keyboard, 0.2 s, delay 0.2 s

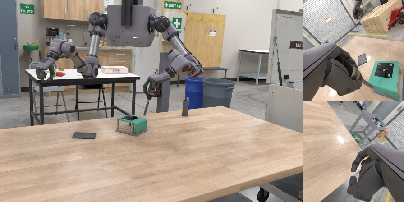R -557 316 1638, 0 100 0, -51 0 -86, 1, tips 15 35 108, 22 59 110, 5 43 74, -11 40 66, -27 38 59. L 15 330 1571, -26 97 1, 94 25 21, 25, tips 15 -28 124, 22 -67 125, 5 -68 125, -12 -43 56, -28 -40 51. Base. Camera 560, 1 23 97, 100 -6 0

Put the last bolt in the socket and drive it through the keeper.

L> x15 B -6 -10 -1.3
